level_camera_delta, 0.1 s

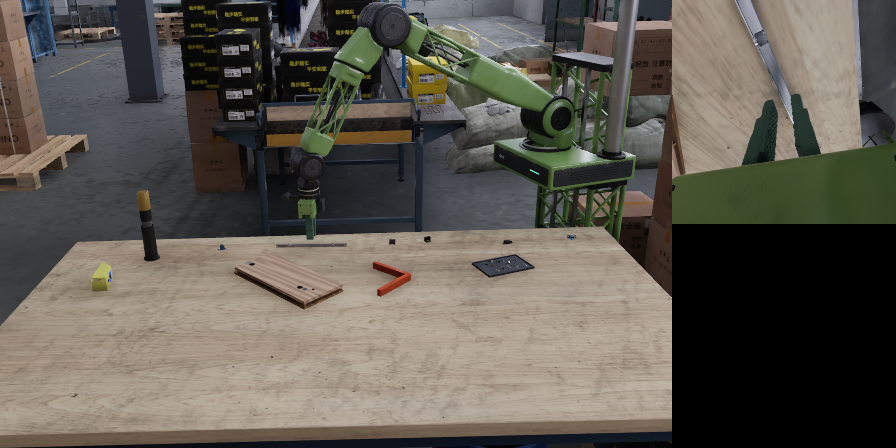R -104 817 1965, 0 100 1, 17 -1 99, 19. Base. Camera 845, -1 37 93, 100 3 0

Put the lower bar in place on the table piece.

R500504501500490500500 B500500500
